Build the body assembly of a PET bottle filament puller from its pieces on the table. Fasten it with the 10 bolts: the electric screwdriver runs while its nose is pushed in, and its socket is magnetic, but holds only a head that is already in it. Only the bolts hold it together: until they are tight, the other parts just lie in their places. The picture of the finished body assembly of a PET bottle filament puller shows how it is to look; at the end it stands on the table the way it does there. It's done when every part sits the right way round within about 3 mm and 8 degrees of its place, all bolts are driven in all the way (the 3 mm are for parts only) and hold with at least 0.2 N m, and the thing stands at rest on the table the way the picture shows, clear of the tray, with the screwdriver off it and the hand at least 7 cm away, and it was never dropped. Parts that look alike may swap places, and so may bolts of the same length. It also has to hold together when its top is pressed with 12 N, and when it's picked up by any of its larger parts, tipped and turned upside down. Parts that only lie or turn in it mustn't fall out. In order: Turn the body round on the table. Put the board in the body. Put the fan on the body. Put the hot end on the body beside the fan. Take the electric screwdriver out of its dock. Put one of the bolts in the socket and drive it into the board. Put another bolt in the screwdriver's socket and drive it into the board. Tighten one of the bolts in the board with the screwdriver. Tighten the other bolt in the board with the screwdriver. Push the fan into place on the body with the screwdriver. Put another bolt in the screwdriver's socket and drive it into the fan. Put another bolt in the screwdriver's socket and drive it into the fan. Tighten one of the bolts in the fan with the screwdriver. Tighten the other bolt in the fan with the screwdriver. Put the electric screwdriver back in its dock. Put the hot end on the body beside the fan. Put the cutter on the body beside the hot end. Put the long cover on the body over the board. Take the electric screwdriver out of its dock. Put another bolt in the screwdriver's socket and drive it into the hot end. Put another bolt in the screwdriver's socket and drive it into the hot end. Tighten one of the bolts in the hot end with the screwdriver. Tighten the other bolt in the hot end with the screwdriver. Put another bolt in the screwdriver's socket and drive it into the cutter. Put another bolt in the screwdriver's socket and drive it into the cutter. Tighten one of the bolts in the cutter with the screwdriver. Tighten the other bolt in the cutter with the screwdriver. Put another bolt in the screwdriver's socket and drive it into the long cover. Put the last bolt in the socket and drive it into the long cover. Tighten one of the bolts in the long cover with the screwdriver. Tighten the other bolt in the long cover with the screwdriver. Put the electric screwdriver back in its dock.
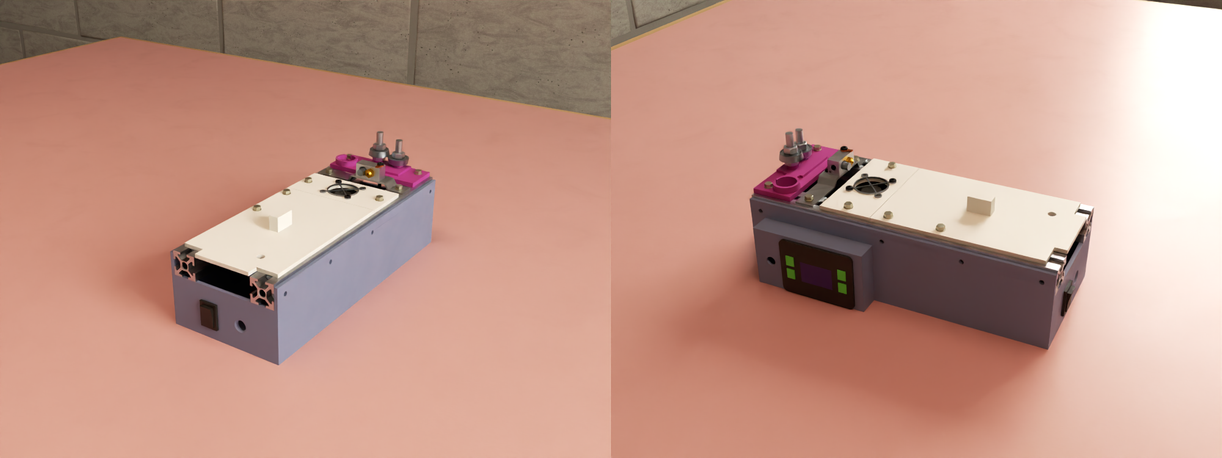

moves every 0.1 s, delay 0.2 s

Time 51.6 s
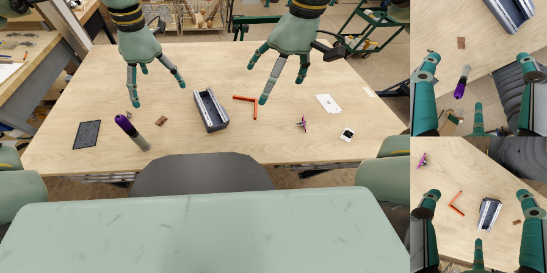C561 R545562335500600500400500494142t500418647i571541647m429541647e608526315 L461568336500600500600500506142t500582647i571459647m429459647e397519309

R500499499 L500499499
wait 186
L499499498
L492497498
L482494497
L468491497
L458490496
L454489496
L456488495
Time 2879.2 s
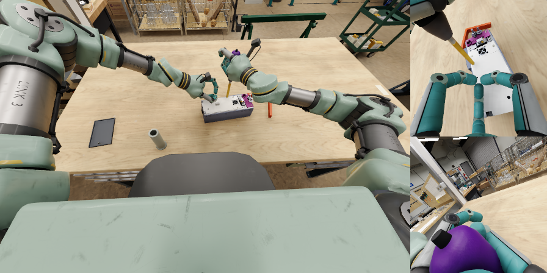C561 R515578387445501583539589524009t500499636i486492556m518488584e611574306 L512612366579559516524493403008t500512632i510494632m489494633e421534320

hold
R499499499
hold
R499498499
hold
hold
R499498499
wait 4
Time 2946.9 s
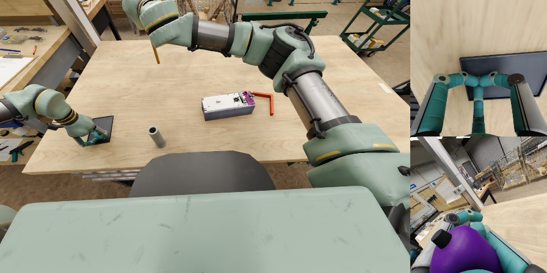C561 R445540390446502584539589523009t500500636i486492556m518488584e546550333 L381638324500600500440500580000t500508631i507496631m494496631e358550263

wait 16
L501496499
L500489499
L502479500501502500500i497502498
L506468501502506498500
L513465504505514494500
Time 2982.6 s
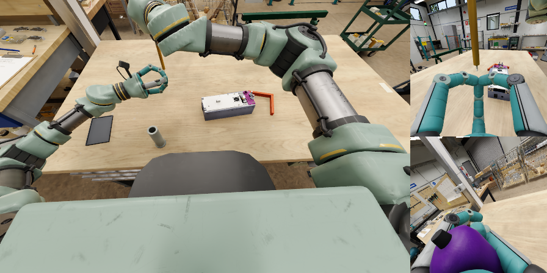C561 R451539380445502584539589523009t500500636i486492556m518488584e552550333 L463589365589498545539455420001t500508633i507496632m492496632e374591278

hold
hold
hold
hold
hold
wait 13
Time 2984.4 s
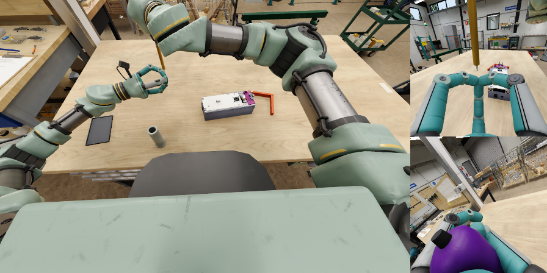C561 R451539380445502584539589523009t500500636i486492556m518488584e552550333 L463589365589498545539455420001t500508633i507496632m492496632e374591278

hold
hold
hold
hold
hold
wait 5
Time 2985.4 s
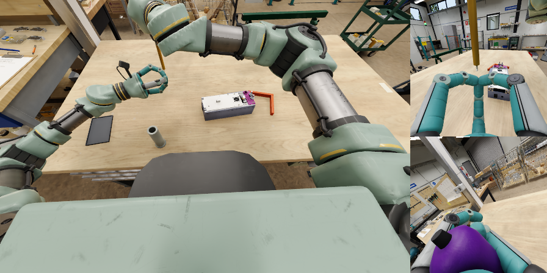C561 R451539380445502584539589523009t500500636i486492556m518488584e552550333 L463589365589498545539455420001t500508633i507496632m492496632e374591278

hold
hold
hold
hold
hold
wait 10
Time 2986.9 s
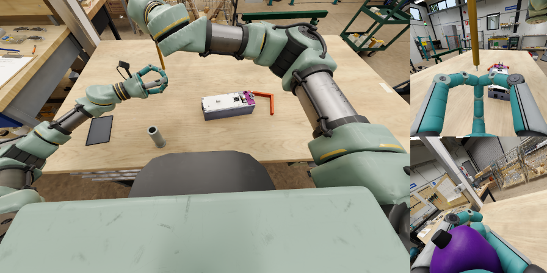C561 R451539380445502584539589523009t500500636i486492556m518488584e552550333 L463589365589498545539455420001t500508633i507496632m492496632e374591278

hold
hold
R506498499
R514497500
R526498503
R537499505
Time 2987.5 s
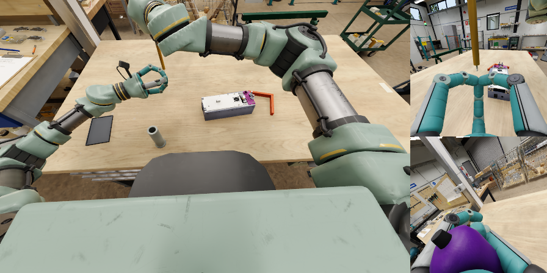C561 R451539380445502584539589523009t500500636i486492556m518488584e553550333 L463589365589498545539455420001t500508633i507496632m492496632e374591278

R546506506 L505500499501500502500
R550515506 L512504499501502507500t500501500
R551525506 L522509499502503513500t500503500i502498500m498499500
R549530505 L532514500503505519500t500504500i503498500m497498500
R548533504 L541518501504508523500
